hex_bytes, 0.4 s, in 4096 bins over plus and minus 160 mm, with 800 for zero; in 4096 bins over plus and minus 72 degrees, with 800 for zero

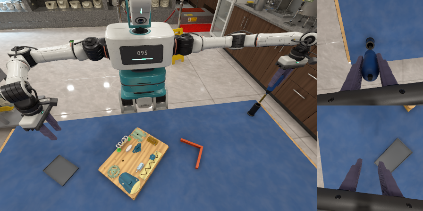R -470 591 357, 0 100 0, 8 0 -100, 40. L 674 498 642, 0 100 0, -98 0 -19, 32. Base. Camera 768, 2 73 68, 100 -2 0

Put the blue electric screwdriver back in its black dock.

800800800800800800B048037FA9E2800800800D2C800800800
